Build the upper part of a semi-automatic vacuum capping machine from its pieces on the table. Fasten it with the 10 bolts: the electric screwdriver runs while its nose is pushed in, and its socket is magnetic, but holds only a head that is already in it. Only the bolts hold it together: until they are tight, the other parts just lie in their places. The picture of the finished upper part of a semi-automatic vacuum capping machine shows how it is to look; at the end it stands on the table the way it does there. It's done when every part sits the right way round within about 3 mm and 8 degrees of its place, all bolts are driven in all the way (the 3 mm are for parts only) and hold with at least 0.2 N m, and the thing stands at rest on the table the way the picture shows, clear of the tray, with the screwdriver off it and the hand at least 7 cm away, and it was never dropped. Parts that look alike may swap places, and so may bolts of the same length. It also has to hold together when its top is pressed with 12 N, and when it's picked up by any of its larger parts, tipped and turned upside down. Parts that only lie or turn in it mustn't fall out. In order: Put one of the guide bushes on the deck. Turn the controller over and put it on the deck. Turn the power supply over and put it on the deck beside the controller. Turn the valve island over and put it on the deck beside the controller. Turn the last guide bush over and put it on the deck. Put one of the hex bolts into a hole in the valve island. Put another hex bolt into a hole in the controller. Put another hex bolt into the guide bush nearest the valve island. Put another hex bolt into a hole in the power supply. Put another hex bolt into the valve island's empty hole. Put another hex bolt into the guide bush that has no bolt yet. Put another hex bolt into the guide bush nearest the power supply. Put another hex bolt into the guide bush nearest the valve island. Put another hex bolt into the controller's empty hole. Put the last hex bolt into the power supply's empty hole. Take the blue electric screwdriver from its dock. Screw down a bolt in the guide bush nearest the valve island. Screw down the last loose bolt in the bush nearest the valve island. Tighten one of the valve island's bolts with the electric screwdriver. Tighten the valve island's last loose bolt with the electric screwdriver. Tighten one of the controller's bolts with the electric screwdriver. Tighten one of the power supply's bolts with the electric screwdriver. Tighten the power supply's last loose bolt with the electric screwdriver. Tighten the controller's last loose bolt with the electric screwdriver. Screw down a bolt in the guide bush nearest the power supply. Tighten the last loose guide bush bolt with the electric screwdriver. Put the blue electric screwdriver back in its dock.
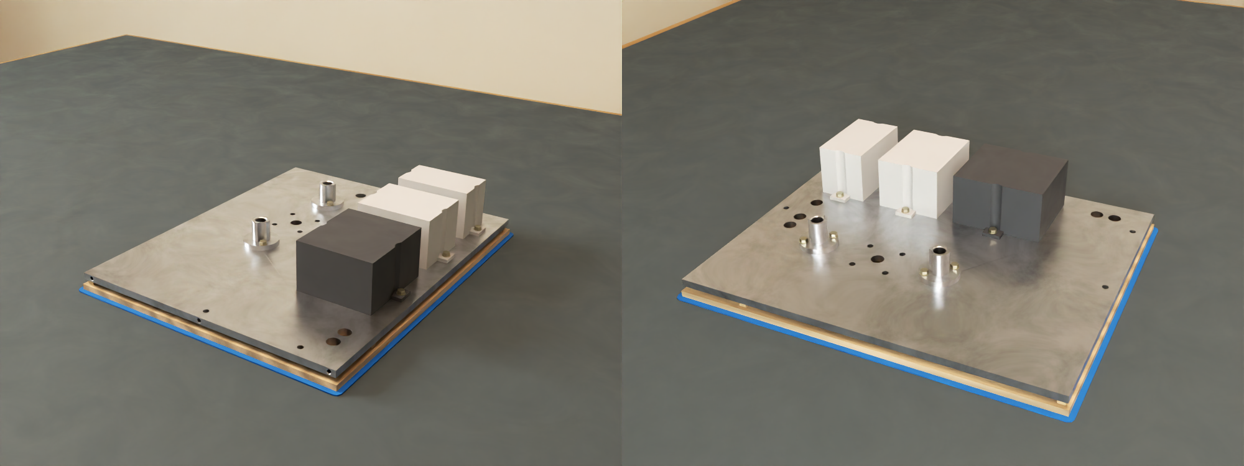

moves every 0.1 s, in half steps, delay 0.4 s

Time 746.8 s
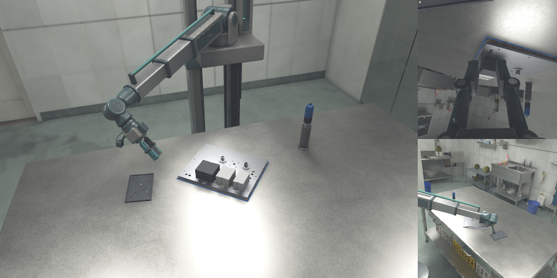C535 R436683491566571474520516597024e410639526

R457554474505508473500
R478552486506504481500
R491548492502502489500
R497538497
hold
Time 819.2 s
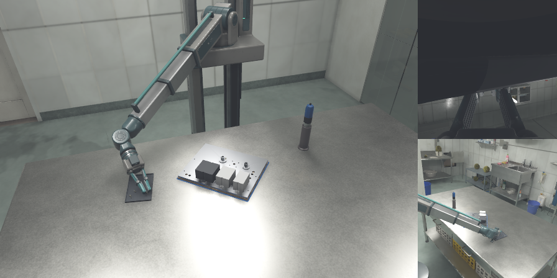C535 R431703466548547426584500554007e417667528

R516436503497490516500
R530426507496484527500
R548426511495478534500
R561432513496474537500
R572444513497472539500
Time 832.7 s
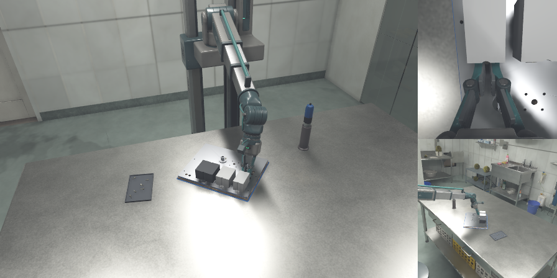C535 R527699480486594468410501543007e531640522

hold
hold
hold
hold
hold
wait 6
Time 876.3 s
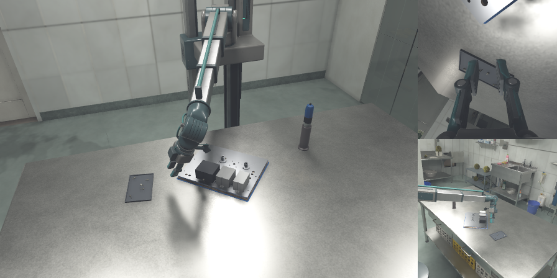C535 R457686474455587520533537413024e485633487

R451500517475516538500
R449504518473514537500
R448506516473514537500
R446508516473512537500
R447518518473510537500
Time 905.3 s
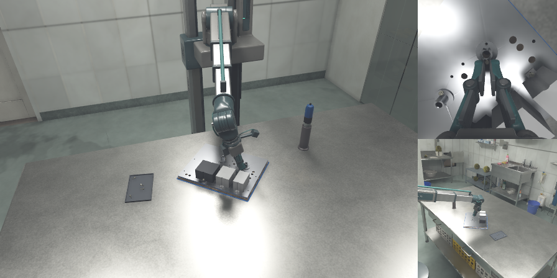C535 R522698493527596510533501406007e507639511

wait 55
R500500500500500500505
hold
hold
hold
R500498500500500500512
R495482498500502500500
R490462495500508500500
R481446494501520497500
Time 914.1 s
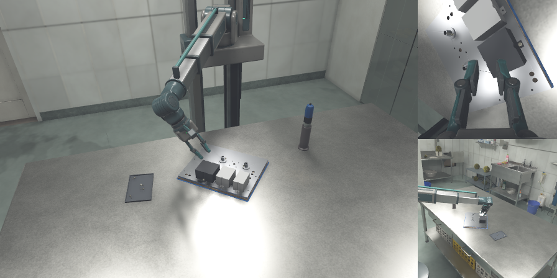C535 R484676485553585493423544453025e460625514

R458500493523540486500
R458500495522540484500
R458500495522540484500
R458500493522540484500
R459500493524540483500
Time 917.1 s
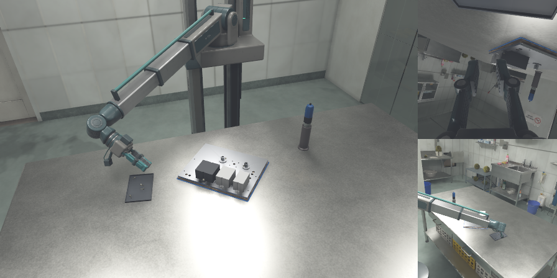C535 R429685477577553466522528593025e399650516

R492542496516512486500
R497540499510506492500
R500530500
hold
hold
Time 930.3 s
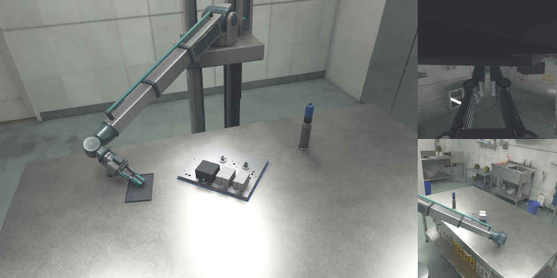C535 R423703476580547463542500591006e393668516

R593436519510486530500
R612448523512484534500
R625460527513482538500
R628470528514482540500
R626476529514480542500
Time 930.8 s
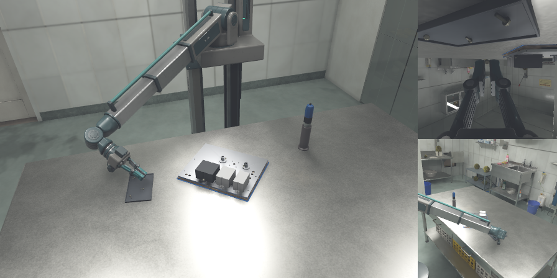C535 R430692477577555466539502592006e403652516

R622480528512480542500
R619482525512480542500
R614486524510482541500
R611488521508480542500
R609494522506480542500
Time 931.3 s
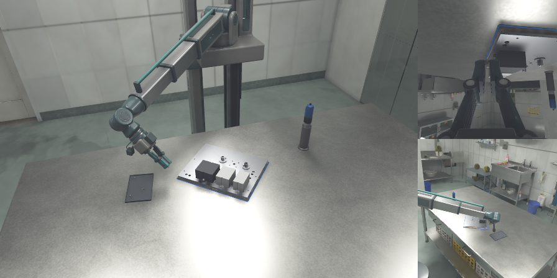C535 R455684483561577482526502597006e435635515

R609494522504480543500
R609496522502480544500
R611498521500478542500
R613500520498476543500
R615502522497476541500
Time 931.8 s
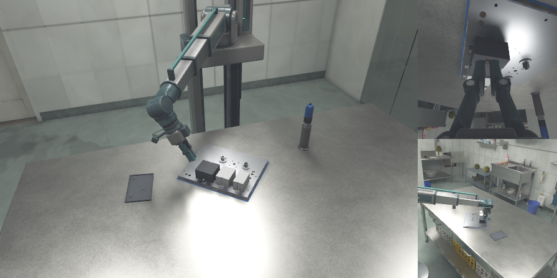C535 R479681487537593494511502599006e468625515

R618502523495476542500
R620506524495474540500
R622512523494474538500
R622516523493474534500
R617522521494476532500
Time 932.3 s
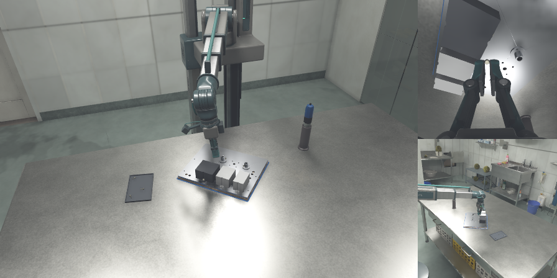C535 R502681492508600497495503600006e503622519

R603530517496476527500
R580540511499482522500
R546552505502486518500
R517556500503492514500
R496550495
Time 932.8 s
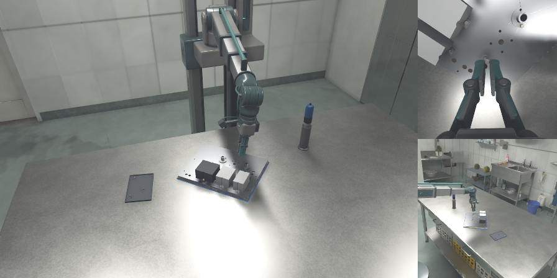C535 R528684496483598492476504597006e536626526

R489538493
R490522495
hold
hold
hold
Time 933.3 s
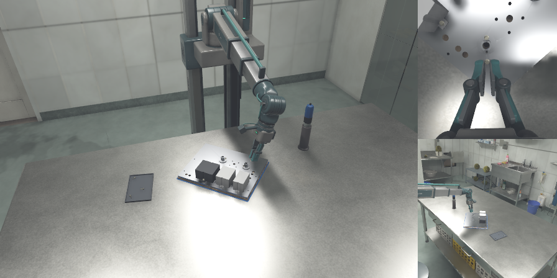C535 R535694497473596491468500595006e544636526

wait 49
R498502501
R496504499501500497500
hold
hold
hold
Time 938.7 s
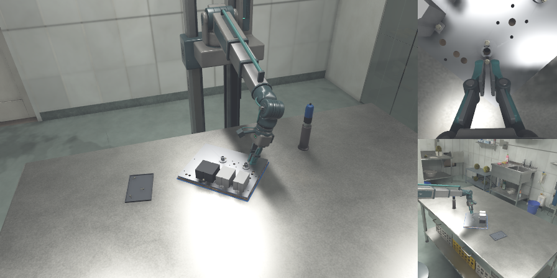C535 R534696496473596491468500595006e544637526

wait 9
R500504500
R500510500
R500514500
R500512500
hold
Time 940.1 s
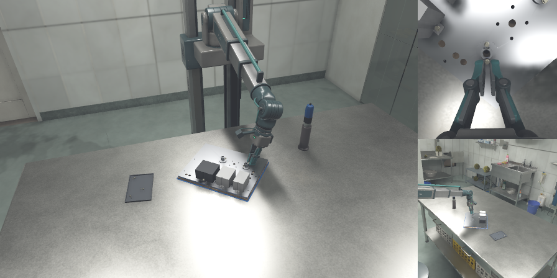C535 R533696496474596491468500595006e543637525

hold
hold
hold
hold
hold
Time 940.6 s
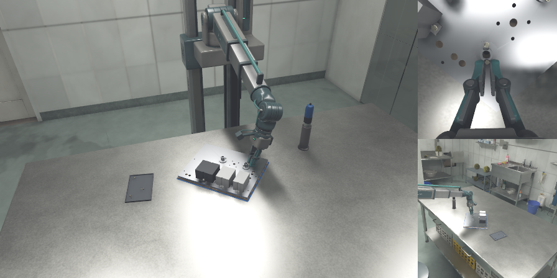C535 R533698496474596491468500595006e543639525

hold
hold
hold
hold
hold
hold
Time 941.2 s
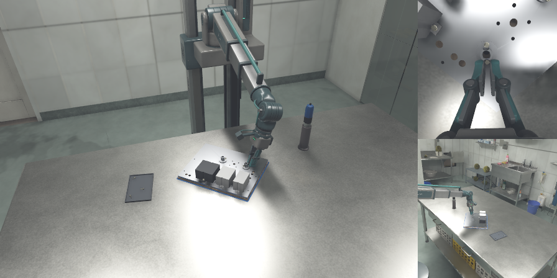C535 R533698496474596491468500595006e543639525

hold
hold
hold
hold
hold
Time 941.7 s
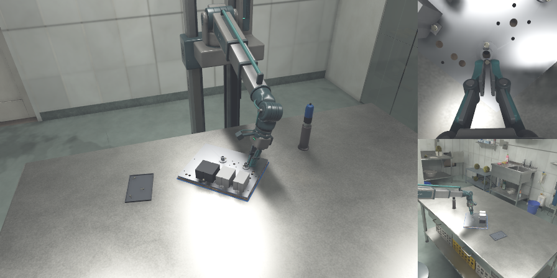C535 R533698496474596491468500595006e543639525

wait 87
R500500500500500500506
hold
hold
hold
R502494499500500500511
R507472502497500499500
R504448501496504495500
R484432497493510486500
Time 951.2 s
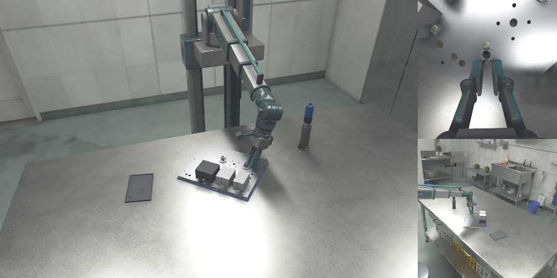C535 R533698496474596491468500595012e543639525

R454430488490516478500
R422442476490522472500
R403454470491526469500
R393470467491530467500
R392480468490530465500
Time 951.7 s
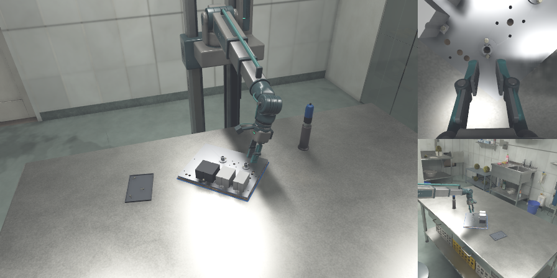C535 R532689496479597489472505596024e538630526

R394486469490530463500
R397488470490530463500
R401492471490530465500
R404494472490530465500
R403496470490530465500
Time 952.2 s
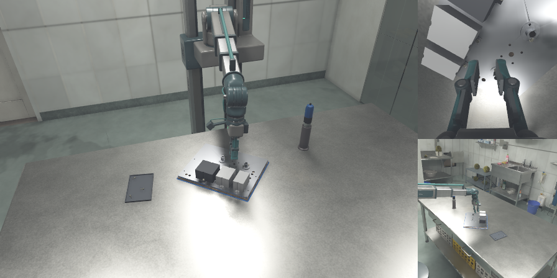C535 R510682490500599485494515599024e510623523

R401498471488530464500
R400498469488530464500
R402498468486530465500
R404498467486530467500
R404500467486530467500
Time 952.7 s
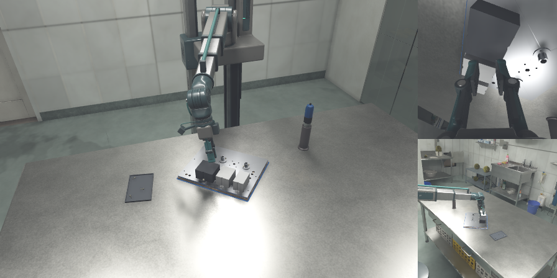C535 R490681484521595476520520596024e482624522

R404502467485530467500
R402504468484530465500
R400504469484530465500
R397504470485530467500
R395506471485530467500
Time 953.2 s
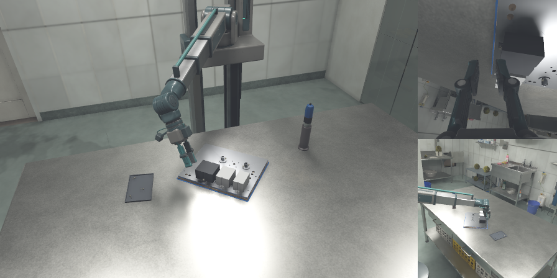C535 R470681477537584460545521587024e457629523

R392510469485530467500
R388514469483530468500
R383518466483530470500
R382524464485530469500
R386530465486528473500
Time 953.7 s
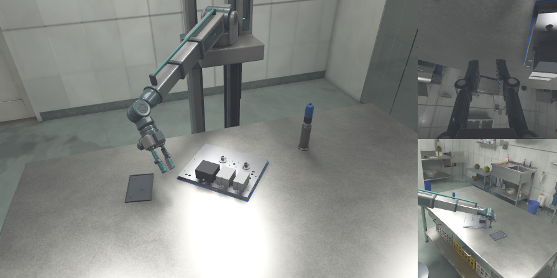C535 R448682471545569443567516573024e434638525

R400538467490524476500
R419546475493520479500
R442550484496516482500
R463552492497512486500
R482548498
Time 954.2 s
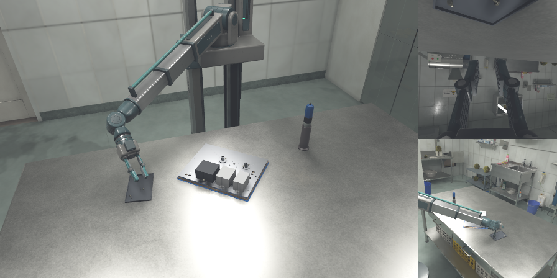C535 R425688464545553428582507556024e413651525

R495538498
R500524500
R500512500
hold
hold
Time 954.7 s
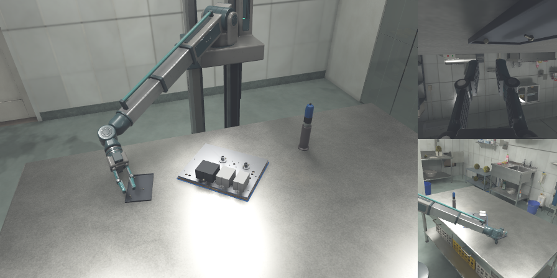C535 R417697462543547423587501549024e406663525

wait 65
R500502500500500500488
R501508502
R501514502
R499514503
R499512503
hold
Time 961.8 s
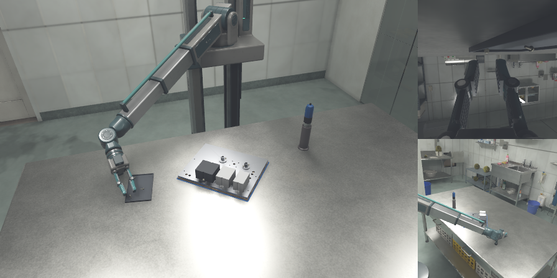C535 R417699462543547423587501549024e406664525

hold
R500502500
R500502500500500500496
hold
hold
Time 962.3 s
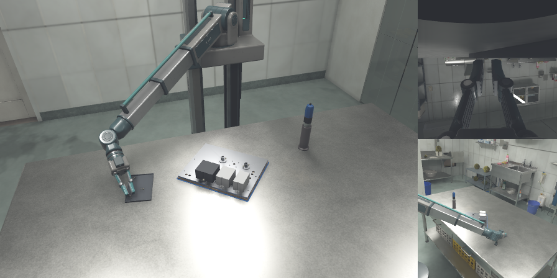C535 R417701462543547423587501549012e406666525

hold
hold
R503500501
R505500502
R506500504
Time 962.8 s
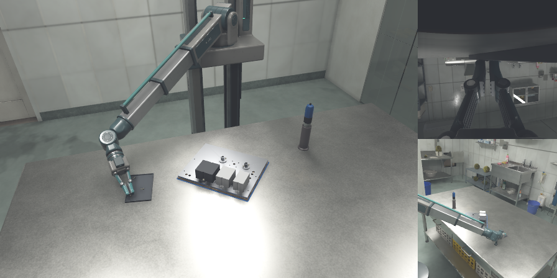C535 R417702462543547423587501549005e406666525

R506500504
R505500502
R505500502
hold
hold
hold
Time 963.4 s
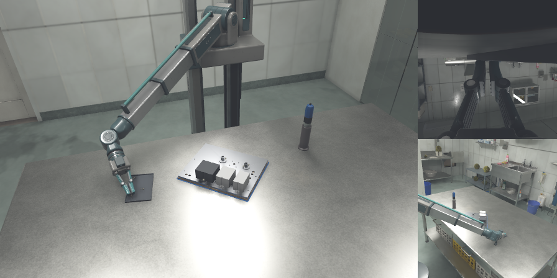C535 R418702463543547423587501549005e407666526

R500502500500500500507
hold
hold
R500500500
hold
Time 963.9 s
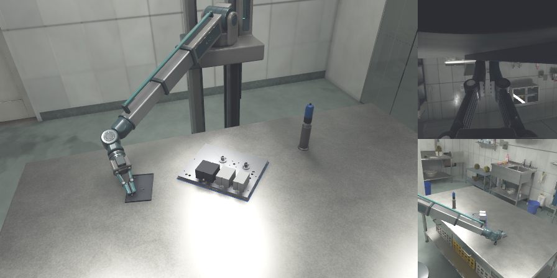C535 R418702463543547423587501549005e408666526

R500502500
R500504500
hold
R500504500
hold
hold
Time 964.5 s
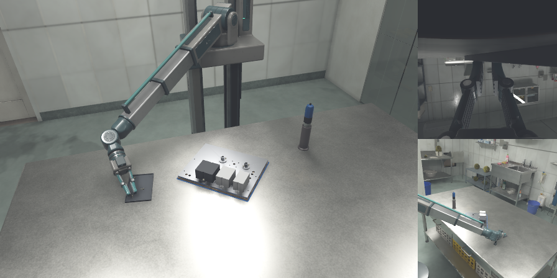C535 R418702463543547423587501549012e407667526

hold
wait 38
R502500499500510500500
R503500497500520500500
R506500498500526500500
R504500499500524500500
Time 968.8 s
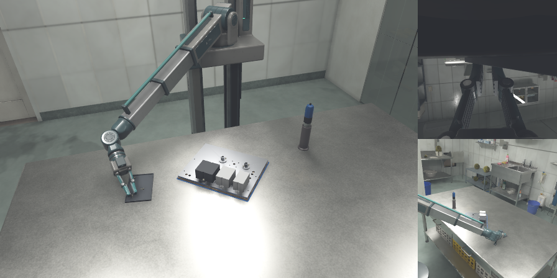C535 R418703463543547423587501549012e407667526

R500500500500520500500
R500500500500514500500
hold
hold
hold
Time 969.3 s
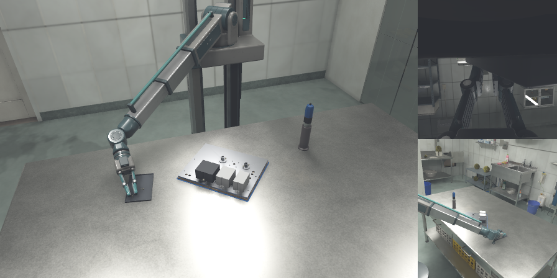C535 R419703463532547418593501536012e414667529

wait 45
R500500500500500500495
hold
hold
hold
R500492500
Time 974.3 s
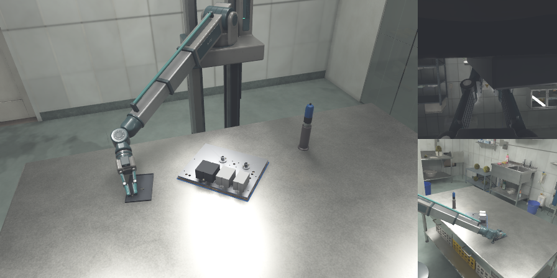C535 R419703463529547417594501533012e416667530

R500474500498496505497
R503456501496492512500
R508448504493484523500
R515450507492478532500
R520456510490472537500
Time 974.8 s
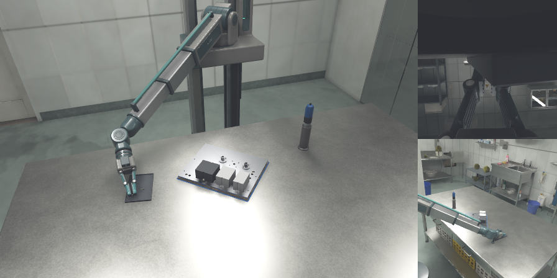C535 R419701463529547417594501534007e416666530

R524464513490470537500
R526472514490470537500
R531476515490470537500
R532480514490468537500
R533482516490468537500
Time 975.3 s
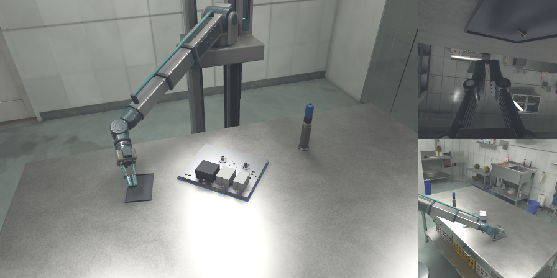C535 R422692464532548418585523547006e417656530

R531484517492468537500
R531486517492468537500
R533488516492468537500
R533490516491468535500
R531490517489466536500
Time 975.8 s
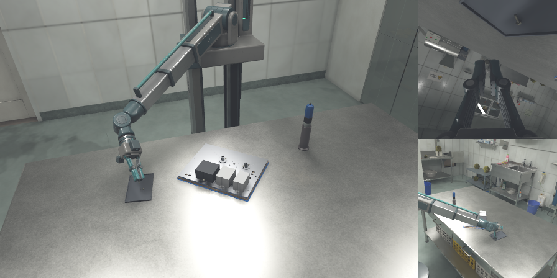C535 R428687468536552422564547561006e421651532

R529490517489466536500
R529490517491466535500
R531492517490466533500
R531492515490466533500
R529494516490464533500
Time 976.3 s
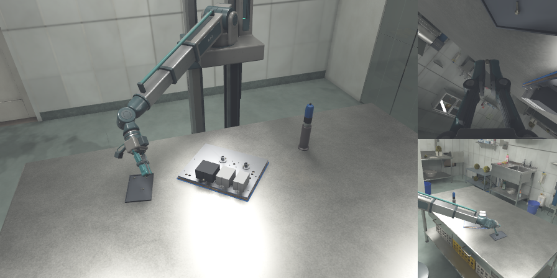C535 R435685471539556427534565568006e425646533

R528492514490464533500
R526494514490464531500
R529494516490464531500
R529494516488464532500
R531494515488462532500
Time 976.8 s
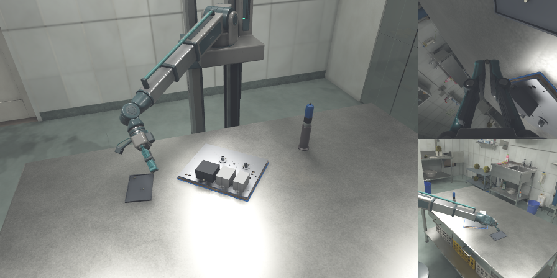C535 R441683474542562434499574568006e429642533

R529496516490462531500
R527498516489462529500
R527498516489462529500
R527498516489462529500
R528496514489462529500
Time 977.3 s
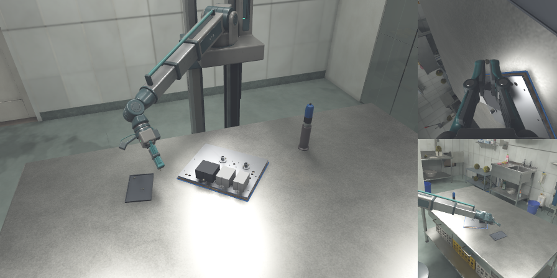C535 R447682477545566440466575557006e433639533

R528496514490462527500
R529496516490460527500
R527496516490460527500
R527498516488460527500
R529498516488460525500
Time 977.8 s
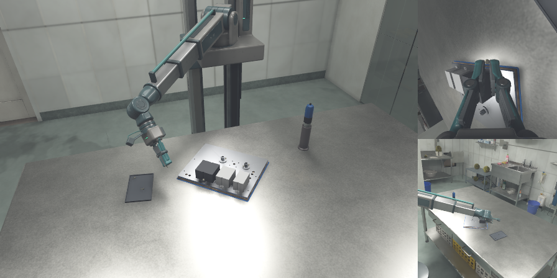C535 R453681480546571447437568538006e438636532

R529500516489458525500
R528498514489458525500
R528498514489458523500
R526498514489458523500
R528500514489458523500
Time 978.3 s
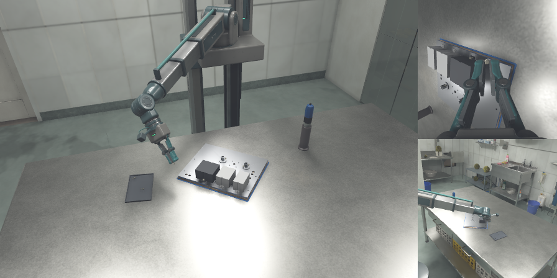C535 R459680483546576454418556511006e443633532

R528500514491458522500
R528500514491456522500
R529500516490456520500
R529500516490456520500
R529500516490456520500
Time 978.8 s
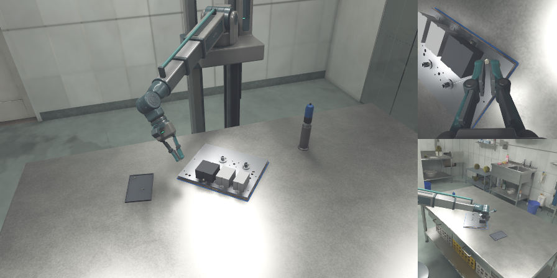C535 R464680486545580462411541481006e448631531

R529500516490456520500
R527502516491456518500
R529502517491456518500
R529504517491454518500
R529504517491454516500
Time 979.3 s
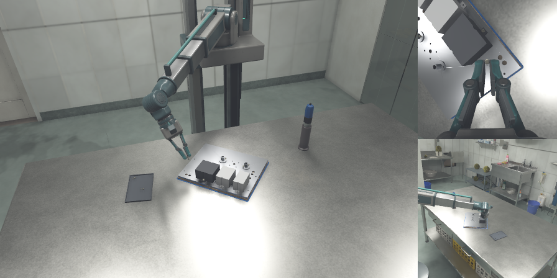C535 R470680489544585470417526451006e454629529

R527504518493454515500
R529504517493454515500
R531504517493454515500
R533504516494452515500
R531506517494452513500
